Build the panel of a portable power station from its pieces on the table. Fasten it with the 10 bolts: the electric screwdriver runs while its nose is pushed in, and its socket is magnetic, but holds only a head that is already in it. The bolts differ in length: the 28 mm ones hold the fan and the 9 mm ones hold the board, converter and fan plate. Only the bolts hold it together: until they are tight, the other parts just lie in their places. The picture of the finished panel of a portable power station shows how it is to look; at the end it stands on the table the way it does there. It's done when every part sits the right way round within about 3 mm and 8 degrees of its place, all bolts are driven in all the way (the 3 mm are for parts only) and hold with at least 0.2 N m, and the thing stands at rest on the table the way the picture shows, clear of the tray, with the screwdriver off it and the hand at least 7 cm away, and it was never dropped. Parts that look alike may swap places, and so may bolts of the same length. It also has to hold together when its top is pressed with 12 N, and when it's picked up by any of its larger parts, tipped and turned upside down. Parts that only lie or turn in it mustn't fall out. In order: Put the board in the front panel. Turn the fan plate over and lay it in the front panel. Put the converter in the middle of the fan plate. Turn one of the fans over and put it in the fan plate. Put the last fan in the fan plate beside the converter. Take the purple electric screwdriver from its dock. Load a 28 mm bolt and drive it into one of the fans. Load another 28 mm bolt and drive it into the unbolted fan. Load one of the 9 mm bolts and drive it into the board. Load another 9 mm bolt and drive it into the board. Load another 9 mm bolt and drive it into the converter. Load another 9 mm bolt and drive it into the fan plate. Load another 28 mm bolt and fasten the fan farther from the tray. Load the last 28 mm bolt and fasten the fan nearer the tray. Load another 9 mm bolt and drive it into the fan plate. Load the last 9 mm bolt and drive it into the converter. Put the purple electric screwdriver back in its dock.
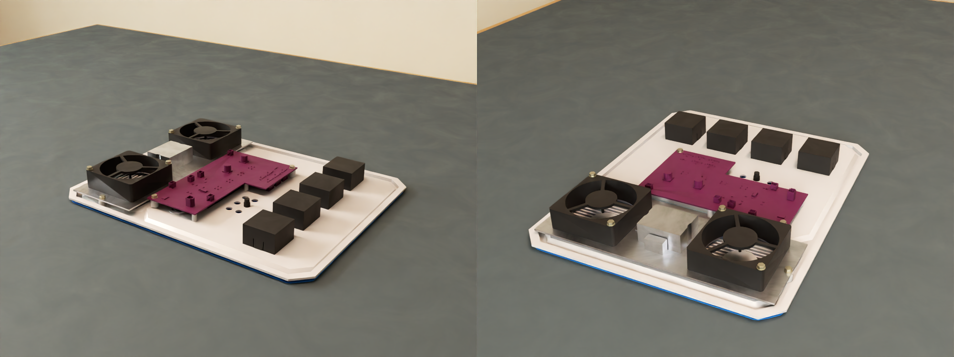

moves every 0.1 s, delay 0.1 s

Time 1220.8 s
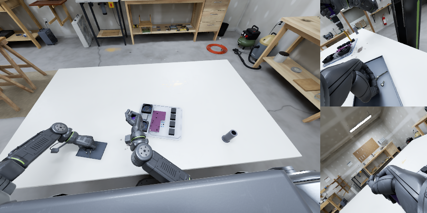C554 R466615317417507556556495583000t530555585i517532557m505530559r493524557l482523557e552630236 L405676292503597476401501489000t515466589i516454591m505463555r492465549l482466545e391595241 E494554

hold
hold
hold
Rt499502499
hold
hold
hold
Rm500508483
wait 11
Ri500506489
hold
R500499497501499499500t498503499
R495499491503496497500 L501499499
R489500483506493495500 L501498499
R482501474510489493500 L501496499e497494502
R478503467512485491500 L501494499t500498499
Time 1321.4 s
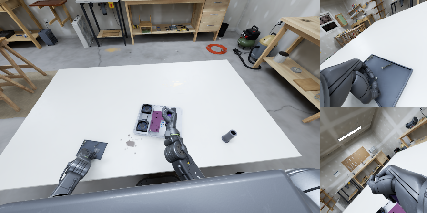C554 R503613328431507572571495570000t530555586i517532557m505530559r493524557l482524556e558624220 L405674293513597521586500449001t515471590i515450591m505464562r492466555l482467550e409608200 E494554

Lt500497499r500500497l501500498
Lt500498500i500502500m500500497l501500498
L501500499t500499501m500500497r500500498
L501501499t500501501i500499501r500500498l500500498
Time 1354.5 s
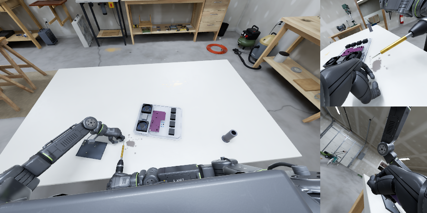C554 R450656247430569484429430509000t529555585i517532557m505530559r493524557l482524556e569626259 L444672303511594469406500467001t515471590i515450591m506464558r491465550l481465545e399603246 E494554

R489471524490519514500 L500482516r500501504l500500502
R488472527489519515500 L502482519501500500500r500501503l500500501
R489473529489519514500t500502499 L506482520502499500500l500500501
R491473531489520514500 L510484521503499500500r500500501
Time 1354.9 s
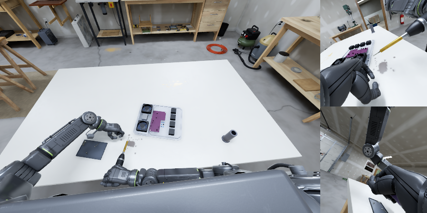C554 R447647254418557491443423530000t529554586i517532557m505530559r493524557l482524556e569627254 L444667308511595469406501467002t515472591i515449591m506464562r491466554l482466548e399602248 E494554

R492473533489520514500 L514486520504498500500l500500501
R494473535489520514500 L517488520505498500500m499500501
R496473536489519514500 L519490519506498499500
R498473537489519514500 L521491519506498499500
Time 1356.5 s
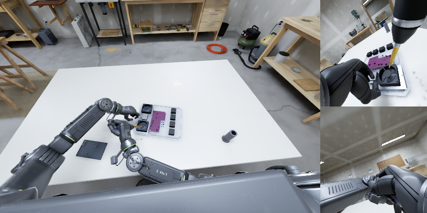C554 R451616308413513548534445576000t530555586i517532557m505530559r493524557l482524556e551629244 L466656334515599493409511460002t515472591i515449591m505464562r491466555l482467550e410605261 E494554

R526484546488519514500e491496528 L521492519507498499500
R528486546488520514500e492494532 L520492519506498500500
R529487545488520514500e494492535 L520493517506497500500
R531488545488520513500e495491536 L518493515505498500500
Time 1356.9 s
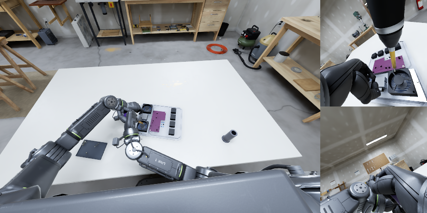C554 R459612323423508563556462573000t530555586i517532557m505530559r493524557l482524556e549628250 L472654340516599500410514458002t515472591i515449591m505464562r491466555l482467550e413606265 E494554

R532489544488519513500e496490536 L517494514505498499500
R534490543488519513500e496490532 L515497513505498499500
R534493540489518513500t498502499e496490527 L513501510
R533496536490517511500e496491523 L510504508503499500500
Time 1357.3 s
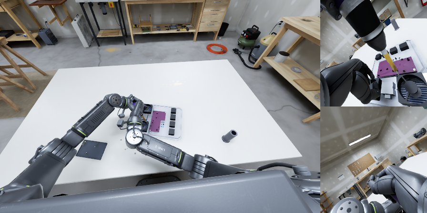C554 R469609337436506577574480564000t530555586i517532557m505530559r493524557l482524556e548626261 L477652345516599505411517457002t515472591i515449591m505464562r491466555l482467550e417606268 E494554

R528501529491514509500 L507506505
R521507520493511507500 L505507503502499500500
R514511511m499508485 L503507501
R508512505e499499502 L502507500
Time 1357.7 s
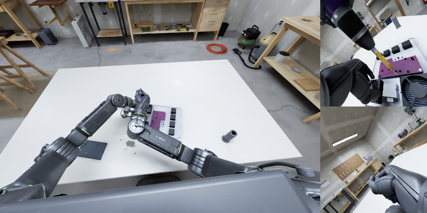C554 R477610346447507584584493554000t529555586i517532557m505530559r493524557l482524556e547623266 L479654347516598507412518457002t515472591i515449591m505464562r491466555l482467550e419607269 E494554

R504510501 L501507499
R502506500499501500500
hold
hold
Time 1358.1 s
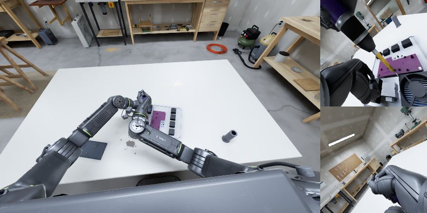C554 R479613347449508585585495552000t529555586i517532557m504530559r493524557l482524556e547623266 L479657347516598508412518457002t515472591i515449591m505464562r491466555l482467550e420608268 E494554

R500499498t499502498m500508485
R500499498499500500500l499511483
Rr498510486
hold
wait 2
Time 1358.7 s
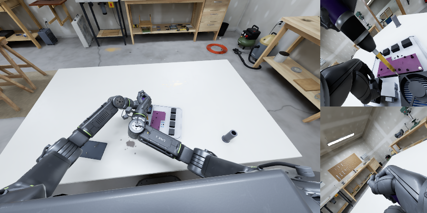C554 R478613347449508585585495552000t529555585i517532557m504530559r492524557l482524556e547623266 L479657347516598508412518457002t515472591i515449591m505464562r491466555l482467550e421608268 E494554

Rt500501500l498511483
hold
hold
hold
Rl499511483
hold
hold
hold
Ri500505490r499511486
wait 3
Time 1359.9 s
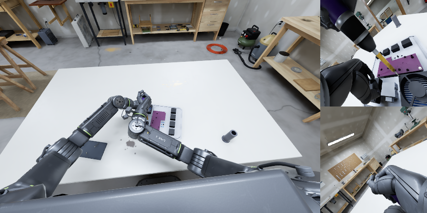C554 R478613347449508585585495552000t530555586i517532557m504530559r493524557l482524556e547623266 L479657347516598508412518457002t515472591i515449591m505464562r491466555l482467550e421608268 E494554

Rt499502499
hold
hold
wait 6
Rm500507484
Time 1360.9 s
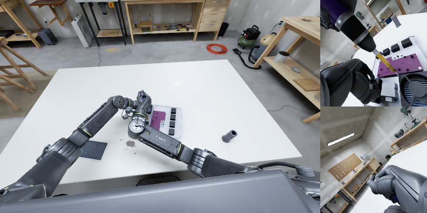C554 R478613347449508585585495552000t530555586i517532557m505530559r493524557l482524556e547623266 L479657347516598508412518457002t515472591i515449591m505464562r491466555l482467550e421608268 E494554

hold
hold
hold
hold
hold
hold
hold
Rt498502499
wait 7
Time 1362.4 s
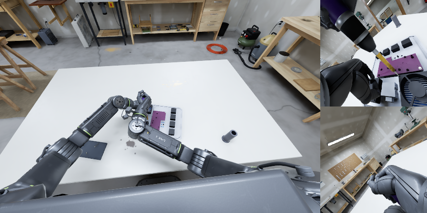C554 R478613347449508585585495552000t529555586i517532557m505530559r493524557l482524556e547623266 L479657347516598508412518457002t515472591i515449591m505464562r491466555l482467550e421608268 E494554

hold
hold
Rl499511482
hold
Rt499501499
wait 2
R501499498
R500499497
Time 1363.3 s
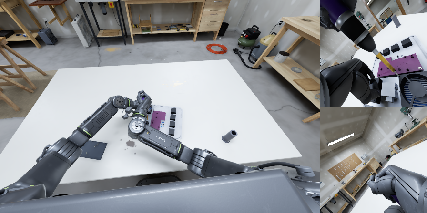C554 R478613347449508585585495552000t529555585i517532557m505530559r493524557l482524556e547623266 L479657347516598508412518457002t515472591i515449591m505464562r491466555l482467550e421608268 E494554

hold
Rt500502499
R501500498
hold
R501501499m500508485
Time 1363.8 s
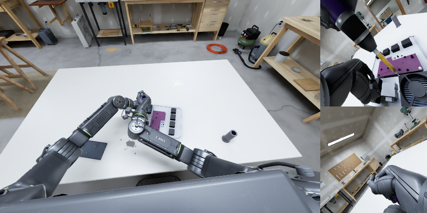C554 R478613347449508585585495552000t530555585i517532557m505530559r493524557l483524556e546624266 L479657347516598508412518457002t515472591i515449591m505464562r491466555l482467550e421608268 E494554

R501501499
R501502499
R501502499
R501502499
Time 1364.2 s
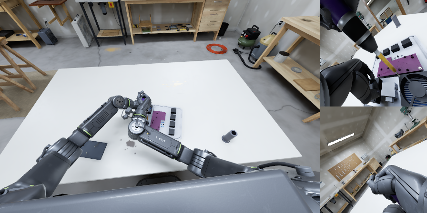C554 R478614347449508585585495552000t530555585i517532557m505530559r493524557l483524556e546624265 L479657347516598508412518457002t515472591i515449591m505464562r491466555l482467550e421608268 E494554

R501503499
R501505499
R501506499
R501506499l499511483
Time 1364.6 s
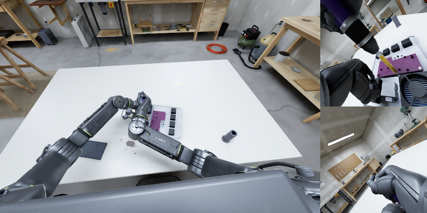C554 R478615347449508585585495552000t530555585i517532557m505530559r493524557l483524556e547624265 L479657347516598508412518457002t515472591i515449591m505464562r491466555l482467550e421608268 E494554

R501506499
R501506499t499502499
R501506499m499507485
R501506499
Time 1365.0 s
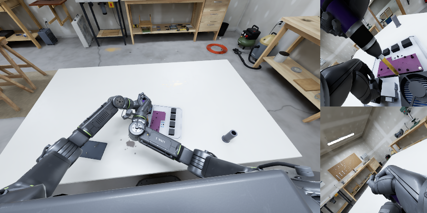C554 R478617347449508585585495552000t530555585i517532557m505530559r493524557l483524556e547624265 L479657347516598508412518457002t515472591i515449591m505464562r491466555l482467550e421608268 E494554

R501506499
R501506498
hold
R501499499
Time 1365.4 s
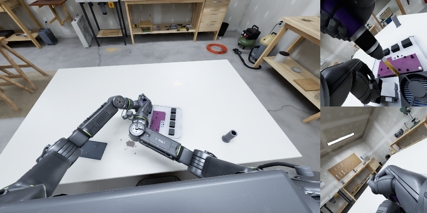C554 R478619347449508585585495552000t530555585i517532557m504530559r493524557l483524556e547624265 L479657347516598508412518457002t515472591i515449591m505464562r491466555l482467550e421608268 E494554

hold
hold
Rl498511483
hold
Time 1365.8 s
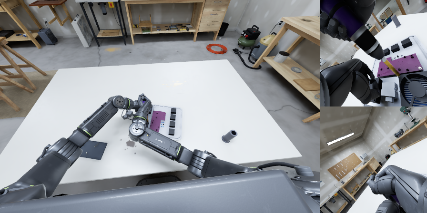C554 R478619347449509585585495552000t530555585i517532557m504530559r493524557l483524556e547624265 L479657347516598508412518457002t515472591i515449591m505464562r491466555l482467550e421608269 E494554

hold
hold
hold
Rt498501499
hold
Rm500507485
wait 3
Rl499511482
hold
hold
Rt500502500
Ri499506491
hold
Rt499502499
hold
hold
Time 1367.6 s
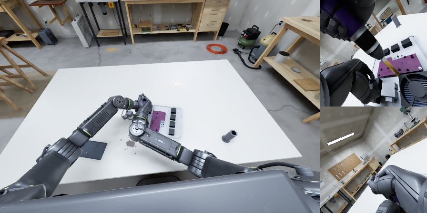C554 R478619347449508585585495552000t530555585i517532557m505530559r493525557l482524556e547624265 L479657347516598508412518457002t515472591i515449591m505464562r491466555l482467550e421608268 E494554

Rt499502498
Rr499511487
hold
hold
Rr499510486
hold
hold
hold
hold
hold
hold
hold
hold
Rm500507484
hold
Rt499501500
hold
Ri500505490
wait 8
Rt499502499
Rr498510485
R501501499
R501502499
R501503499
hold
hold
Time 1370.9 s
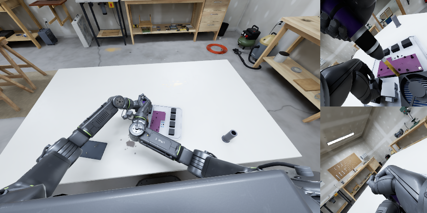C554 R478620347449508585585495552000t530555586i517532556m505530559r492524557l482524556e546624265 L479657347516598508412518457002t515472591i515449591m505464562r491466555l482467550e421608269 E494554

R501502499t499502498
hold
R501502499
R501503499
